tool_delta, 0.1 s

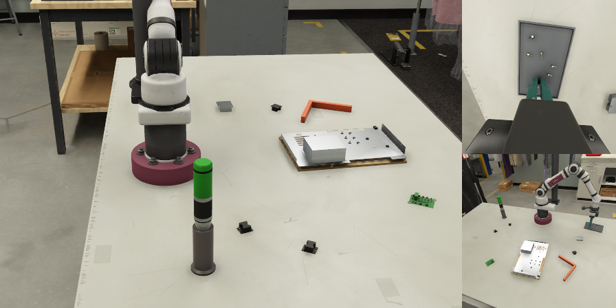R -200 719 1741, 0 100 0, 100 0 -3, 6. Camera 1496, 1 47 89, 100 -2 0

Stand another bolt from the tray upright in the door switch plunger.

R498504489500500499497
